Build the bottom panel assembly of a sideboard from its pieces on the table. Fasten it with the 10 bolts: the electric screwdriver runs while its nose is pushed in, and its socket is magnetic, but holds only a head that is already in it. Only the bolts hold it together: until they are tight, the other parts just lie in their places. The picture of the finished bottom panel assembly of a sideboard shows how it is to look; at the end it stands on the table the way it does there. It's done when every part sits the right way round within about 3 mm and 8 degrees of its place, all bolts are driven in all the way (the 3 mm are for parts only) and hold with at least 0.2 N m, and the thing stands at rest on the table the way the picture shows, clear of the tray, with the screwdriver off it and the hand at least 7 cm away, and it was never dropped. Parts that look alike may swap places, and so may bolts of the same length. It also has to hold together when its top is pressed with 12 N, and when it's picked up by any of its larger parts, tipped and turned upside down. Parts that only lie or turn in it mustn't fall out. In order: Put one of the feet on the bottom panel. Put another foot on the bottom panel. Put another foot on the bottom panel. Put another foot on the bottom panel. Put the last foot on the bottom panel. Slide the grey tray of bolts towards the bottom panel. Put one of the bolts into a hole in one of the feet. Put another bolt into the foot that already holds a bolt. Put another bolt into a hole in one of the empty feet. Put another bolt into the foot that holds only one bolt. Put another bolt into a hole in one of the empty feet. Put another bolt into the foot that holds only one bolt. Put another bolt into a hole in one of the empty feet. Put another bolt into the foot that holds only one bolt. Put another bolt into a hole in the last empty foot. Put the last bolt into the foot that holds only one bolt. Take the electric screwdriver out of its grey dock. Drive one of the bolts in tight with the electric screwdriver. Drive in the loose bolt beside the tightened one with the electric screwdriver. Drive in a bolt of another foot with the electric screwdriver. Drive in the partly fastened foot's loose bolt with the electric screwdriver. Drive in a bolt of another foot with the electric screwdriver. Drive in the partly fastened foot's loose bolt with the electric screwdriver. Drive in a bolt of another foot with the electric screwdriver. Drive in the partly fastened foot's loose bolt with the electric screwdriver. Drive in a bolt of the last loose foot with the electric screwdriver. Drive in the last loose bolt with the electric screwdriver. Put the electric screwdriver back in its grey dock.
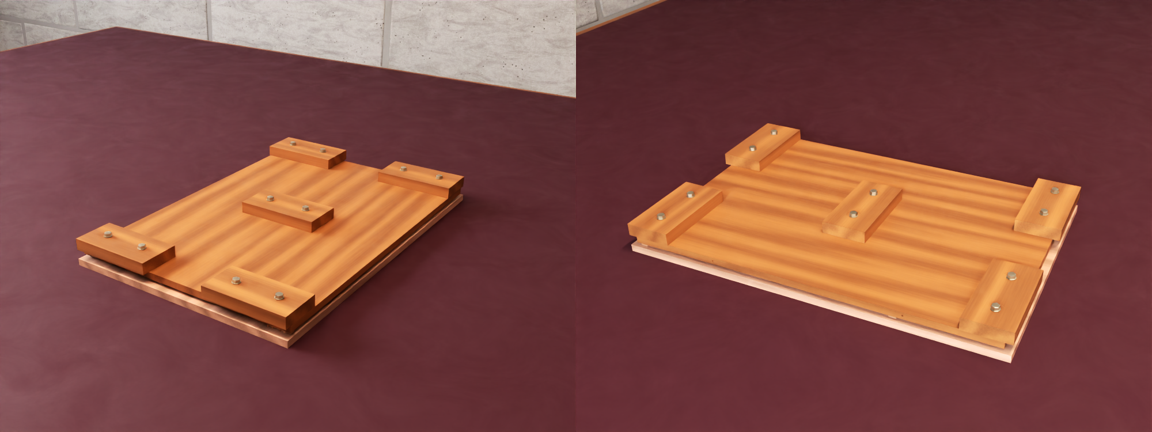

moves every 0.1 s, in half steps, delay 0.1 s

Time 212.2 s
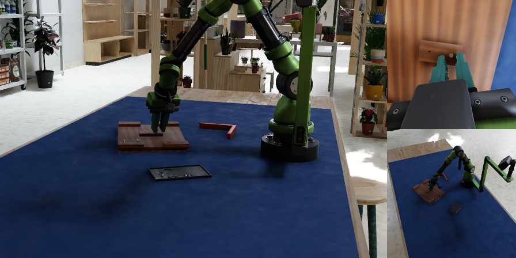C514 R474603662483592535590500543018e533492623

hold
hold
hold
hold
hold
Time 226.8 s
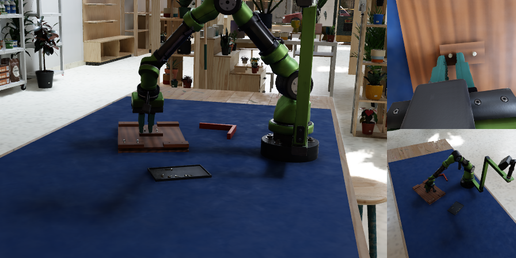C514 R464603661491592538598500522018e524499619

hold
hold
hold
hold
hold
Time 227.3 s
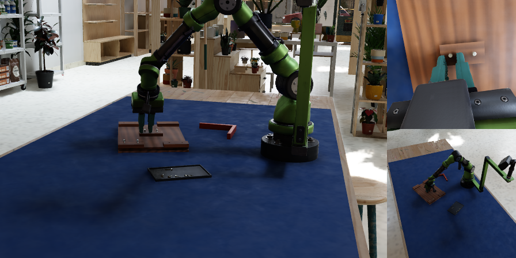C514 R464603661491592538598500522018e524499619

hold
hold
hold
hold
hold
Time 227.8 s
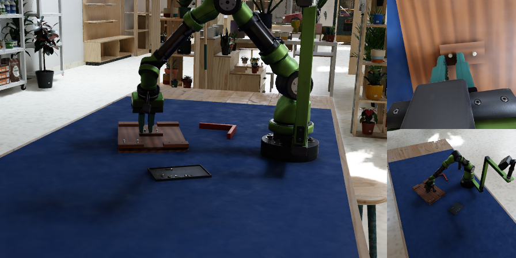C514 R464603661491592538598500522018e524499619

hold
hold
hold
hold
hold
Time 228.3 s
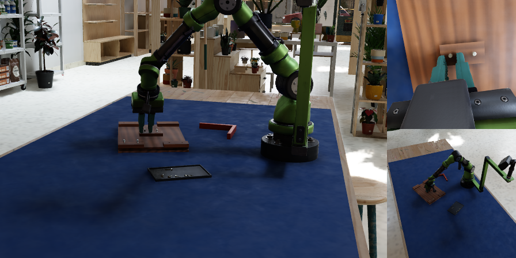C514 R464603661491592538598500522018e524499619

hold
hold
hold
R500492500
R502476499
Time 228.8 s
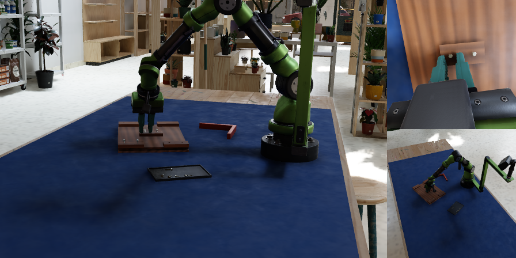C514 R464602661491592538598500522018e525498619

R500456493497490500493
R497442478490470497500
R494438467485456493500
R495442462484446492500
R495448459483442490500
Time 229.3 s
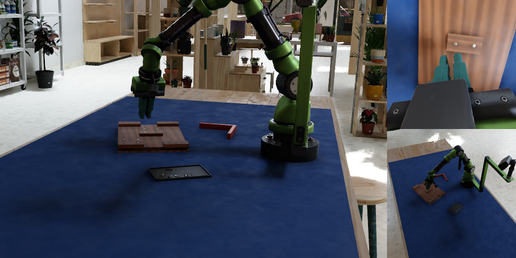C514 R464588654485596525586500551011e536490625

R495450459483442487500
R497450458485442486500
R500454458487440485500
R504460458488440484500
R506464457490442483500
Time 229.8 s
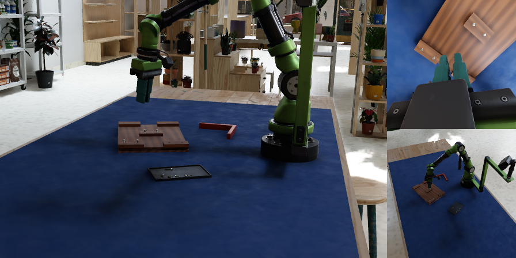C514 R464574643491599505545500589011e540487630

R507466458492442481500
R509470457496440481500
R511472457498440480500
R514476458499442478500
R515478460500442480500
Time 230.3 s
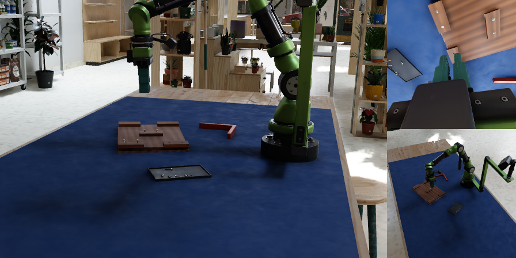C514 R467566632507600500496500600011e538489630

R516482461503440480500
R516488461506440481500
R518492460509442481500
R518494463510442483500
R518498463511442485500
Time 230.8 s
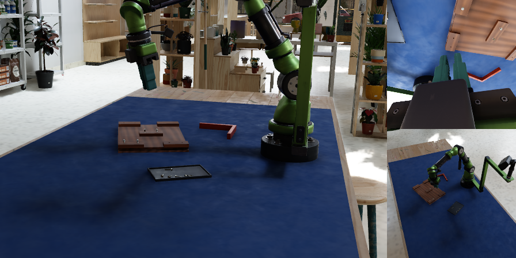C514 R472562620522596517438500578011e534491625

R519502462514442485500
R522504465516442488500
R522506465517442490500
R520510463517442490500
R520516463519442492500
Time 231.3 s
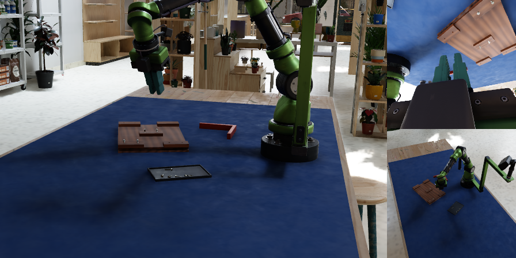C514 R478564610515589543406500533011e536490618

R522520465519442496500
R520524463519442499500
R519528464520442500500
R522532465518442502500
R522534465518442504500
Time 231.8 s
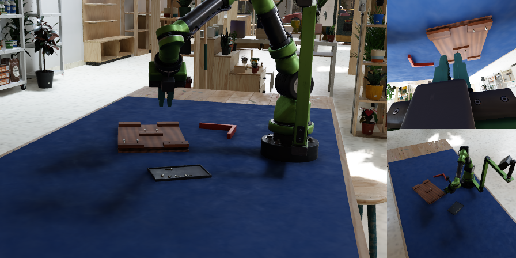C514 R484571600486579560403500477011e542488612

R522536465519442506500
R525542463517442507500
R526546464515442511500
R528550463514442512500
R528552460512442513500
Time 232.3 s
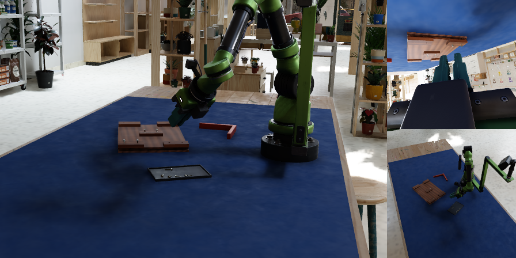C514 R491583590446566552431500428011e546488607

R529554457512442516500
R530552456510442517500
R530552459509444516500e473532455
R526548467505454514500e455542461
R515542480501472509500e455542468
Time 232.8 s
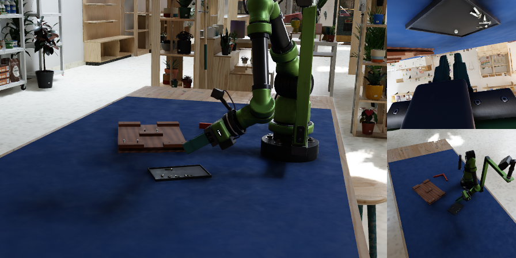C514 R499598580417551521476500403011e541495595

R506532491501488504500
R500518497
hold
hold
hold
hold
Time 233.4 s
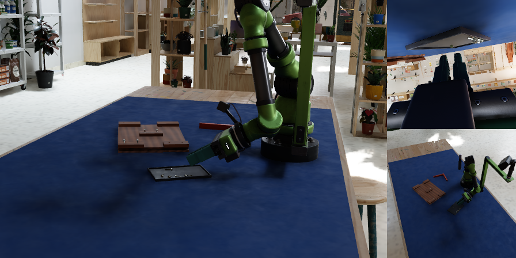C514 R500602578415550517481500402011e537500591

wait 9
R498500501
R487502502
R472504505
R455508510500498500500
R447510511
R455514510
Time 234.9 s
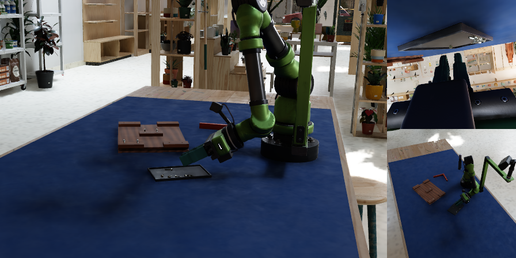C514 R492603580415549516482500402011e534501593

R470516507
R485514503
R496512501500500500489
hold
R502502499
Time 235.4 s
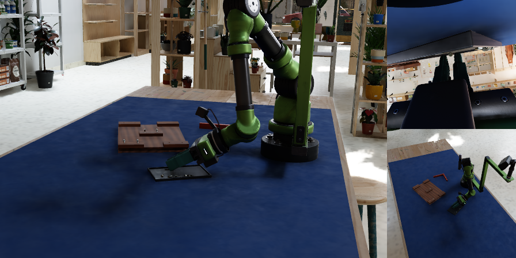C514 R487607581415550516482500402011e531504593

hold
hold
hold
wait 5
Re529492479
hold
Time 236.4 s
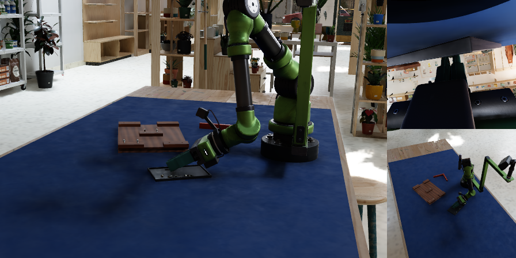C514 R487607581415549516482500402006e533503591

R500500500
hold
hold
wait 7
R500490500
R500472500
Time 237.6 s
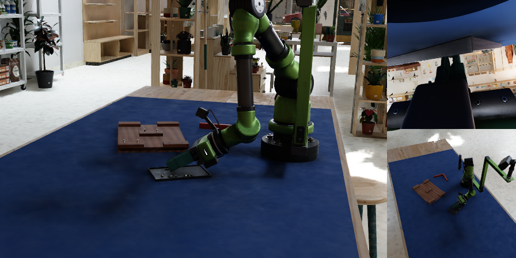C514 R487606581415549516482500402006e535502590

R493458510497504490500
R478450528493512473500
R469454547491520460500
R465466554486524453500
R469476559482524451500e521472581
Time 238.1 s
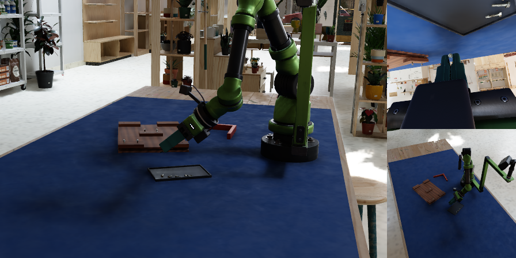C514 R480595590434572523468501405006e543488611

R475482562478522452500
R484486568476522453500
R498488573476524453500
R511492578473524453500e490504569
R524494581469524453500
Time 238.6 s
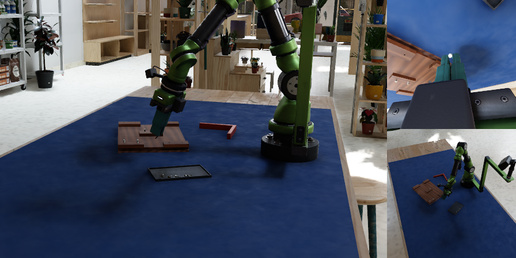C514 R477591609478597514448500415006e543486630

R532498583467524454500
R542504576466524456500
R550508570464524460500
R555508566463524462500
R551512554468520469500
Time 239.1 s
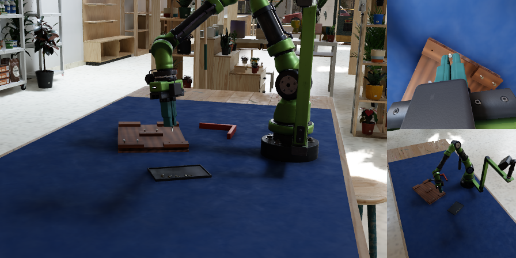C514 R487591629515598485431499428006e541489645

R533522533480510480500
R516526516493504490500
R505516507
R501504502500500500500
hold
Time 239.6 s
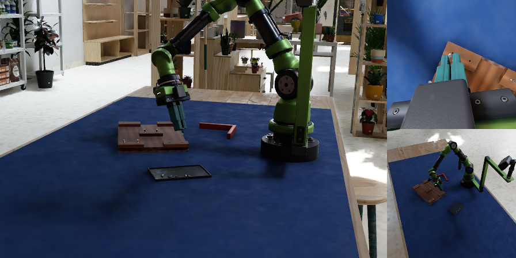C514 R493595635526592471425500433006e539493654

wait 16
R500504500
R500516500
R499528498
R499526498
R500520500
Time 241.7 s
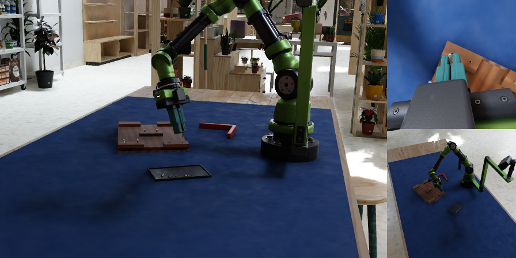C514 R493600635526592471425500433006e536495656

R500516500
R500512500
R500506500
hold
hold
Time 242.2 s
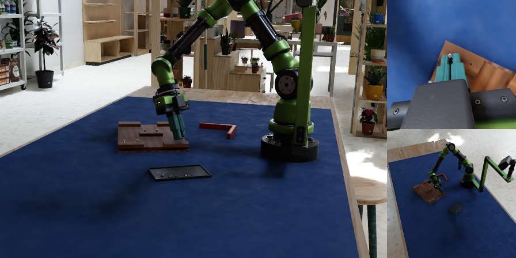C514 R493603635526592471425500433006e535497656

hold
hold
R500500500500500500514
R500500500500500500512
hold
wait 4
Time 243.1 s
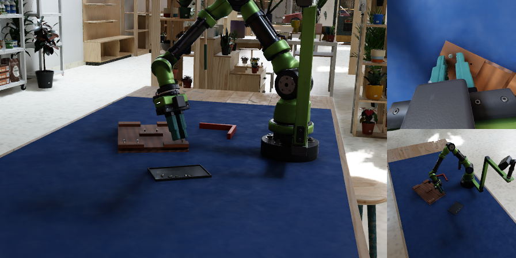C514 R493603635526592471425500433018e535497656

hold
hold
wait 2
Re503504510
hold
R500500500
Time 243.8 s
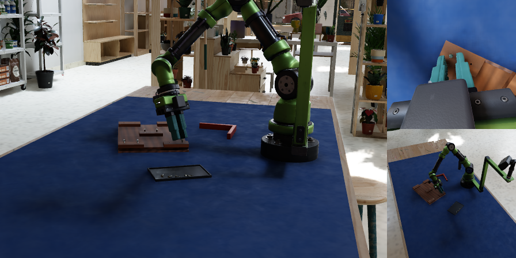C514 R493603635526592471425500433018e535497658

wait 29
R500498500
R500484500
R500468493500504500512
R495458469504514502500
R493458441509524506500
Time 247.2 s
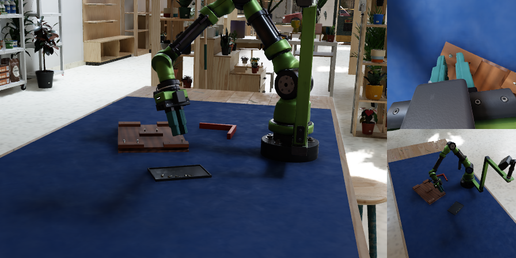C514 R493597632524593471422500437018e538494655

R489468422510534507500
R488480410512540506500
R490486407513542505500
R490490407513542505500
R490496407513542505500
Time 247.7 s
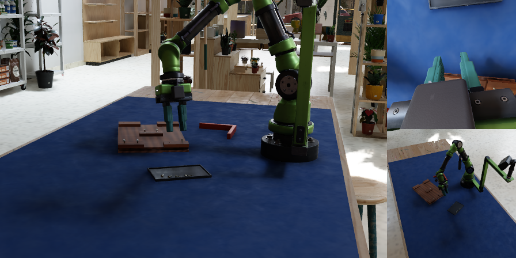C514 R490591608508597477405501469030e544487639

R491502408515542504500
R491508408516542501500
R493510407514542500500
R494516409514542500500
R493522411514542500500
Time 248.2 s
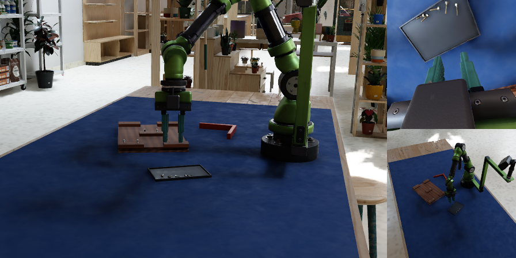C514 R489593582500600491400501508030e538488624

R494528416513540498500
R495530425512536496500
R497530451509524499500
R499526478503512500500
R500516493
